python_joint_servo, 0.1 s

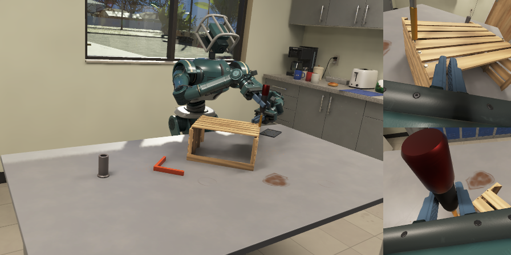R joints 73 32 -53 89 -140 67 33, 683 -152 277, 85 18 -50, 23 -97 3, 29. L joints 67 17 -72 69 -50 32 -67, 591 -109 167, 22 -95 -20, -97 -22 -1, 6. Torso joints 301. Base. Camera 1801 -1319 589, -79 54 -28, 54 84 8
right.servo_j([1.279, 0.554, -0.922, 1.553, -2.448, 1.168, 0.579])
right.gripper.move(0.029)
left.servo_j([1.174, 0.292, -1.253, 1.197, -0.870, 0.553, -1.173])
left.gripper.move(0.006)
torso.move(0.301)
base.move(0.000, 0.000, 0.000)

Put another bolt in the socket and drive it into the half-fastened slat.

right.servo_j([1.281, 0.553, -0.920, 1.542, -2.441, 1.164, 0.572])
right.gripper.move(0.000)
left.servo_j([1.174, 0.292, -1.260, 1.194, -0.874, 0.554, -1.169])
left.gripper.move(0.008)
